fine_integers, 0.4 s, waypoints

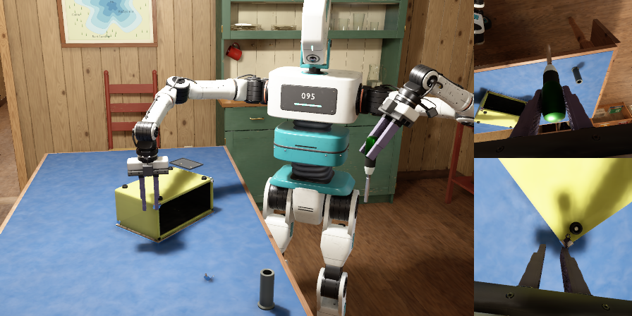R 556 -420 148, 0 1 -100, -51 86 1, 28. L 446 253 390, 29 -47 -83, 86 51 1, 38. Base. Camera 1829 372 829, -88 -34 -33, -36 93 1
55566,-41974,14814,8266,-30300,-109,2812,44594,25277,39024,12917,22616,-3824,3770,0,0,0

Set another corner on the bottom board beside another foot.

55173,-42524,14794,8273,-30318,8,2812,44566,25283,39115,12915,22612,-3820,49,2,-4,-2
